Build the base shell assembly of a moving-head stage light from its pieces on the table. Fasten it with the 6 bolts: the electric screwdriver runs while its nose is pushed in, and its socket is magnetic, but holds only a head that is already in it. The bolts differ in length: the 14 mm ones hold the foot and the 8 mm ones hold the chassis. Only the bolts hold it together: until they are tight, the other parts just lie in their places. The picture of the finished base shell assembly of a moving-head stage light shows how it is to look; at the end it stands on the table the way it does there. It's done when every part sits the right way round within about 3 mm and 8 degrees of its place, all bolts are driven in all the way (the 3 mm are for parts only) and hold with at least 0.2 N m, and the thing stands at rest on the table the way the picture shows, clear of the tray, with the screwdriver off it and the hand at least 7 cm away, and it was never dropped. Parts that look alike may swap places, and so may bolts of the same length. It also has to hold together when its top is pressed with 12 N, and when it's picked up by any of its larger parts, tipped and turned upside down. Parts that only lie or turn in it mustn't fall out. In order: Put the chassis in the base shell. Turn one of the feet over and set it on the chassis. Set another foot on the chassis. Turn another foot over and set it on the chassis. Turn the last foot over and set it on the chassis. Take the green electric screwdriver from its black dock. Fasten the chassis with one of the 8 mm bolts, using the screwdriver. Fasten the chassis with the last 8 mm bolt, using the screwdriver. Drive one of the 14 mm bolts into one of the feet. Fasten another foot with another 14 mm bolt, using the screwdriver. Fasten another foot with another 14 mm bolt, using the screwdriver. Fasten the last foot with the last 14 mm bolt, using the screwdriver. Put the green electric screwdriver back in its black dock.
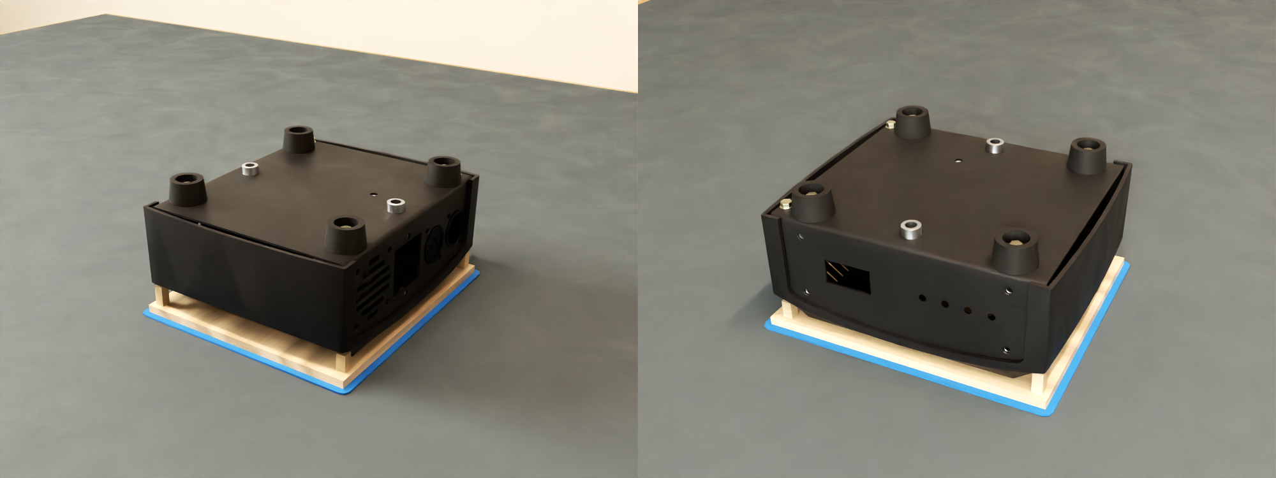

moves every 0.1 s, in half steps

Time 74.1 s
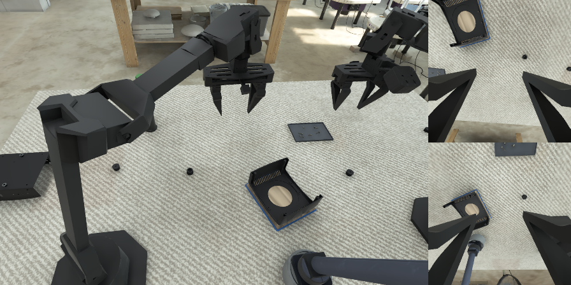C546 R589592373502600499599499514066 L516592366499600499401499487066

R500486500503500503500 L500484500503500497500
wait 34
R500486496502496505500 L492484499503498497500
R499484491505490508500 L478482496506494496500
R497486486507478509500 L453482494506486496500
R492488476512464513500 L421484493508476497500
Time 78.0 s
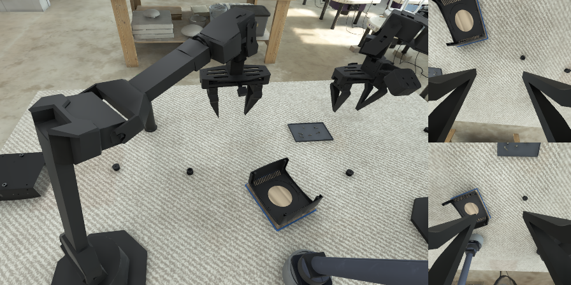C546 R589593372501600500598499520066 L513593365498600499401498484066

R489492468513450516500 L391490494508468497500
R481500460516436519500 L365500493509462499500
R479506455517428522500 L354506490509458499500
R476508452517424522500 L346510487508456501500
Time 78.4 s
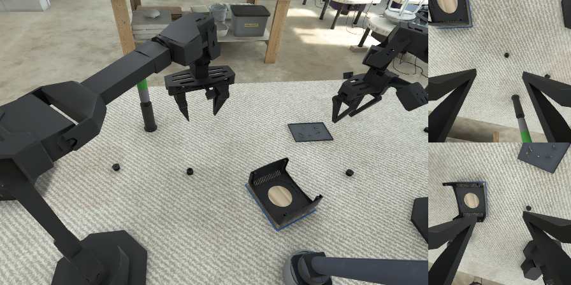C546 R586596366492600506584504554066 L492595365497600500407498463066

R477510450517422522500 L347512485506454500500
R477510450517422522500 L347512485506454502500
R477512450517424522500 L348512484506454502500
R477512450517424522500 L348514482506456502500
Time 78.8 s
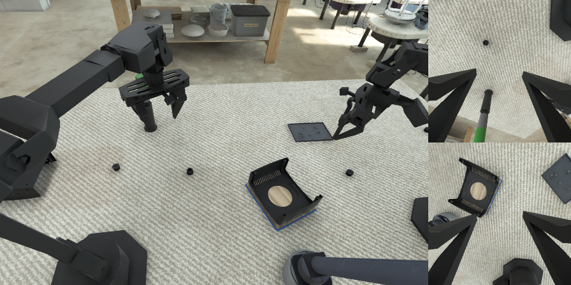C546 R582601359480598507551504586066 L468599362495600500419496441066

R477512450517424522500 L350514482506456502500
R477512450515424521500 L349516484506456502500
R478510451515428521500 L349516484507456503500
R481508456514434520500 L349516484507456505500
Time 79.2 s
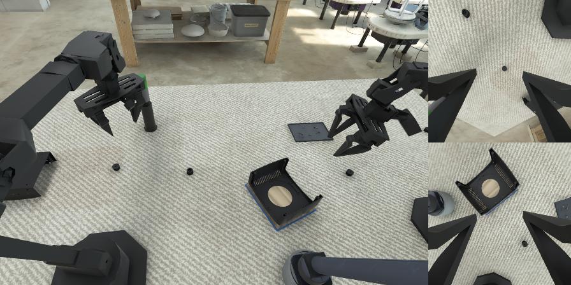C546 R578607351470595504509499600066 L443603360494600500437496423066

R483502461512446518500 L351516485505454504500
R487496472509460514500 L353518486503454503500
R491492479506474511500 L351520487503454503500
R494486487503486510500 L348518488505456504500
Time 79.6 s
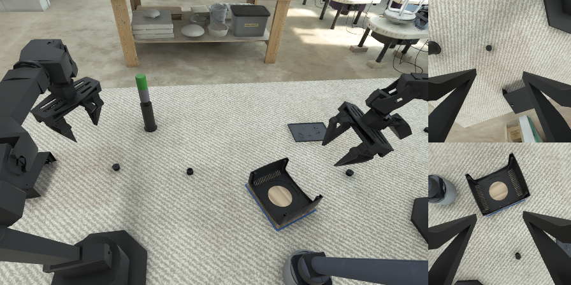C546 R576610347465594501486494599066 L419607358492600499458496409066

L347518490504456506500
L347516490504456506500
L348512493506456507500
L348510494506454507500
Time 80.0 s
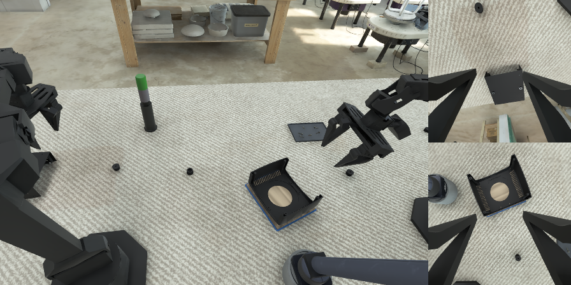C546 R576610347464593500485494599066 L396611355491600497483496402066

L352508494506456507500
L361508493506458507500
L382506495506466507500
L408502499504474506500
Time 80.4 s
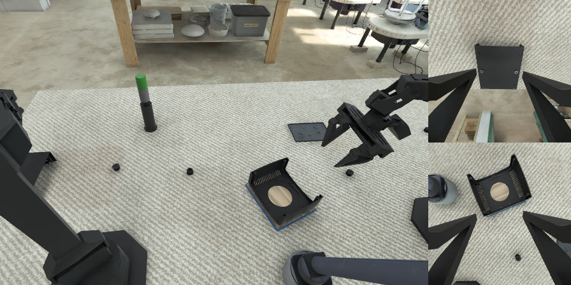C546 R576610347464593500485494599066 L375614353490599496505497400066

L439496502504484506500
L464492505
hold
hold
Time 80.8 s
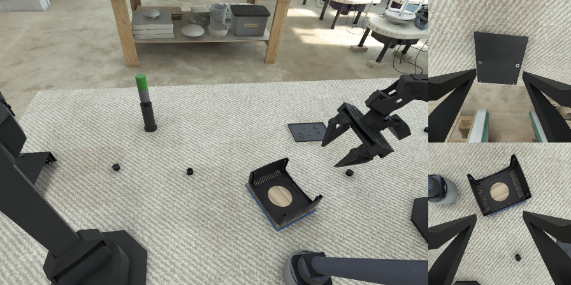C546 R576610347464593500485494599066 L370615353490599496510497401066

L490486505
hold
hold
hold
hold
hold
L490486505503498503500
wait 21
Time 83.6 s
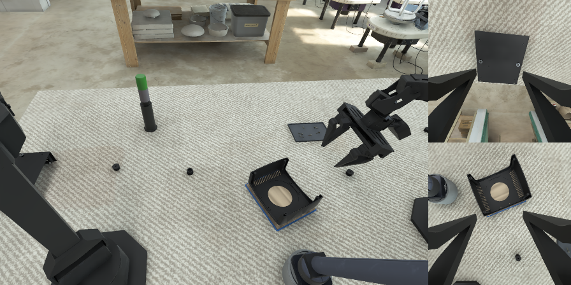C546 R576610347464593500485494599066 L370615353489599496510497401066

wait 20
L495488502
L495488502503500503497
L495488496504504506500
L495488490506510507488
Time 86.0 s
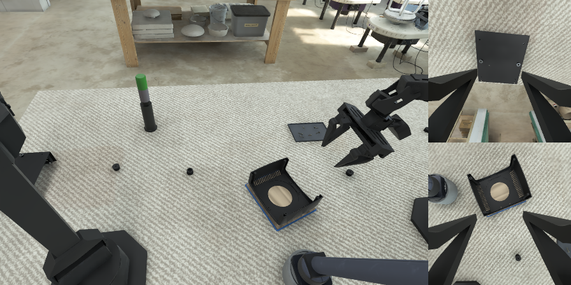C546 R576610347464593500485494599066 L370615354489599496509497400059

L490496481507520509500
L482498474508528514486
L476506469509534516500
L472510468511540517483
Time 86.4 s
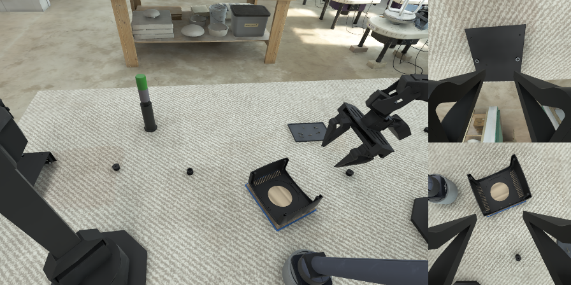C546 R576610347464593500485494599066 L368618350485599500495499400040

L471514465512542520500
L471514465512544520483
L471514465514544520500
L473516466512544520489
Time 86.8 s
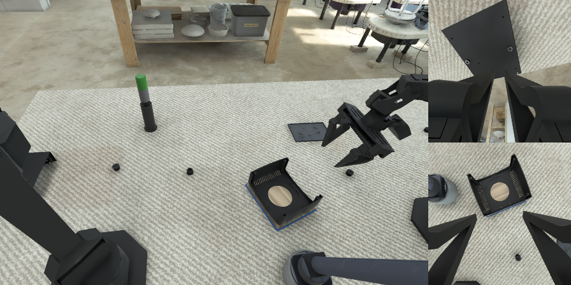C546 R576610347464593500485494599066 L363623345479597509468501405014

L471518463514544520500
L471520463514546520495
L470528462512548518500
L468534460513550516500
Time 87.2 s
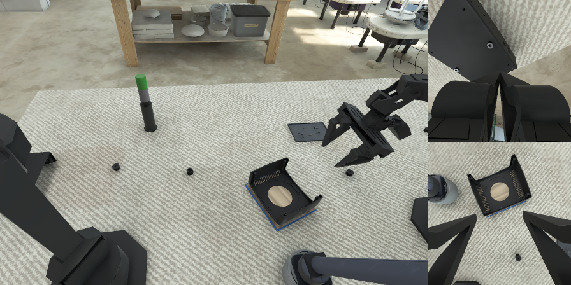C546 R576610347464593500485494599066 L359629339475594521442502419000

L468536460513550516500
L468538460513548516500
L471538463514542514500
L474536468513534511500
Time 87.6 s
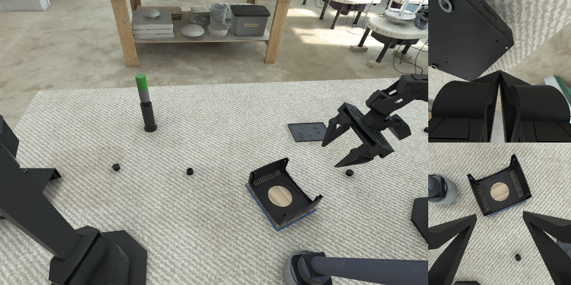C546 R576610347464593500485494599066 L354636331475590535417499444000

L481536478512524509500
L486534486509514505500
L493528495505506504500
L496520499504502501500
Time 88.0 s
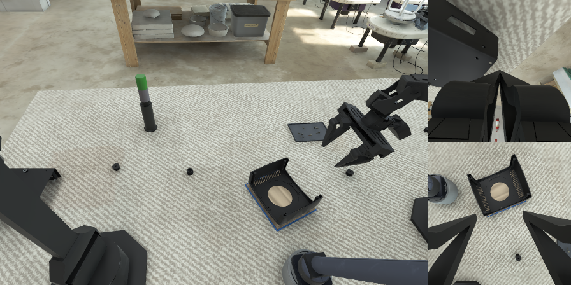C546 R576610347464593500485494599066 L352642329476588541412498453000

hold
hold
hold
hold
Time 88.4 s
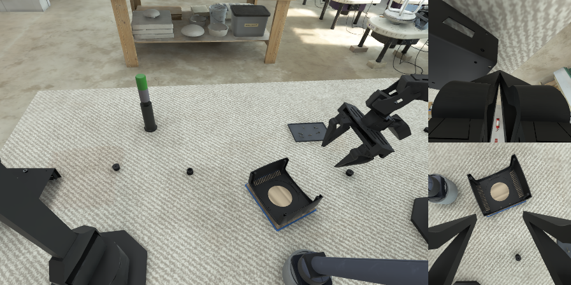C546 R576610347464593500485494599066 L352643329477588542412499453000

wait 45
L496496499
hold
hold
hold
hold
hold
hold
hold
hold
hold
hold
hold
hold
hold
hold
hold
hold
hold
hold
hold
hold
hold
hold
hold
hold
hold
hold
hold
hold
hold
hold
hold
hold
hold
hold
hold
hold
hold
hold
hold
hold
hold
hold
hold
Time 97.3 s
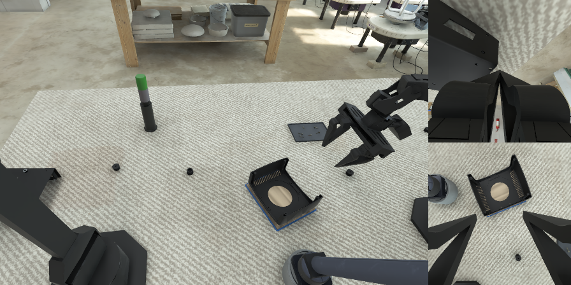C546 R576610347464593500485494599066 L352643329477588542412499453000

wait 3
L489482500500500504500
L484468498502500507500
L481454493
L483442483503500510500
L497442469501502509500
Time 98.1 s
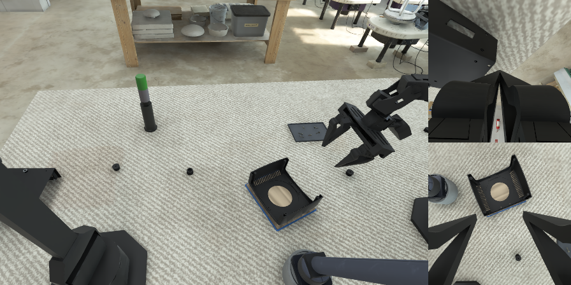C546 R576610347464593500485494599066 L352642328477588541412499453000

L514450454500506506500
L527470446500510504500
L536492445502512501500
L532514457
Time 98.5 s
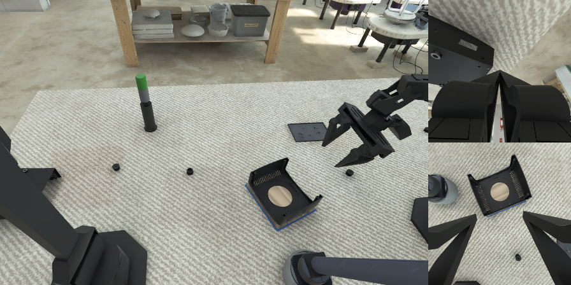C546 R576610347464593500485494599066 L356637320479588542409498458000

L522530470503504499500
L513530484
L505526491
hold
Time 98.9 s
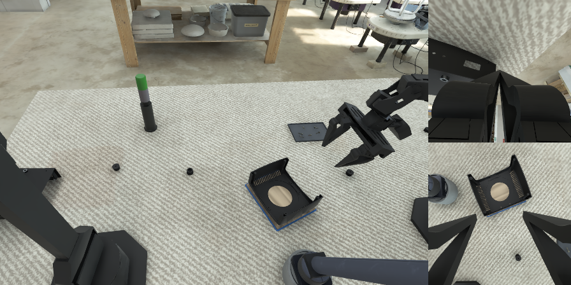C546 R576610347464593500485494599066 L359642316480588543408499461000

hold
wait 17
L498498499
L497500503
L496502509
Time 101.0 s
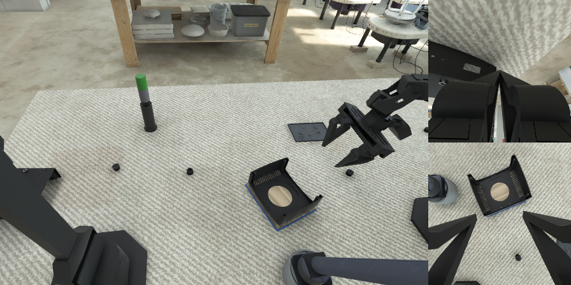C546 R576609347464593500485494599066 L359643316480588543408499460000

L496504516
L495504524
L489500528501504503500
L482498534500510504500
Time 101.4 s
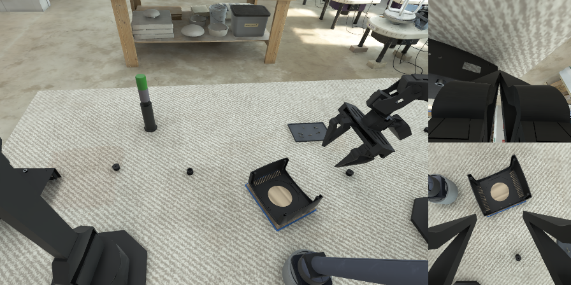C546 R576609347464593500485494599066 L359645319481588543408500461000

L476494540500520504500
L473492547500528504500
L473490554501536503500
L476490562501544503500
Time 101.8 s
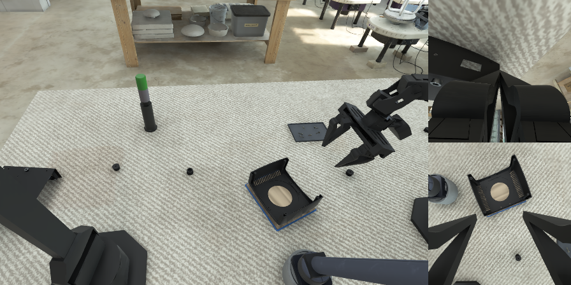C546 R576609347464593500485494599066 L356645324486588545404499472000

L478490567501548503500
L481490570502548501500
L487490572502548501500
L491490572502548501500
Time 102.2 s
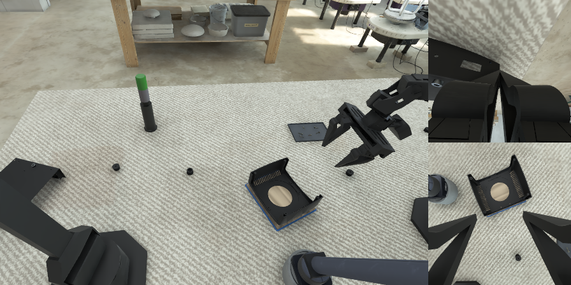C546 R576609347464593500485494599066 L353645333498588547400499496000

L495488573501548503500
L499488575501548503500
L503488574502548501500
L508490574502548501500
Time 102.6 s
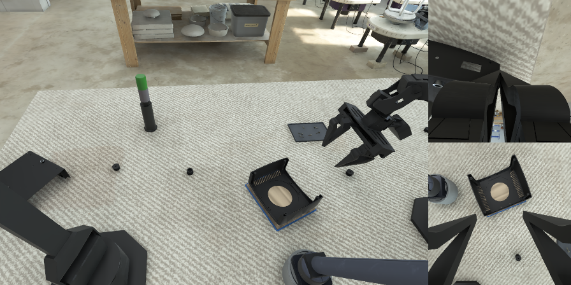C546 R576609347464593500485494599066 L353645342510588546402499522000

L510490573502546501500
L515490572501546503500
L519488572501548503500
L523488569502548501500
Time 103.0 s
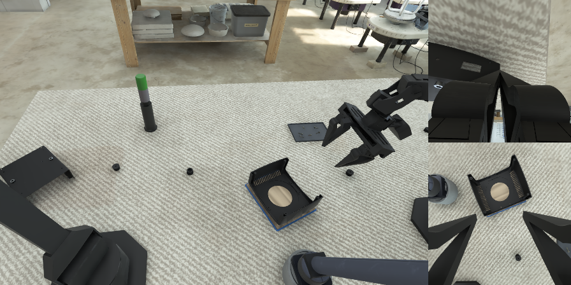C546 R576609347464593500485494599066 L354645351521588543410500544000

L527488568500548500500
L530488565500548500500
L534488562502548501500
L539488560502548501500
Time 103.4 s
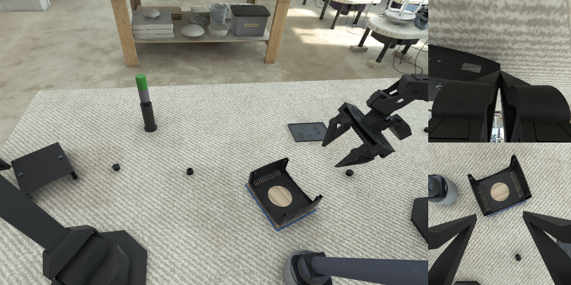C546 R576609347464593500485494599066 L359645360532588535425501566000

L541488559502548501500
L544488558502548501500
L547488555501548503500
L549488549502546501500
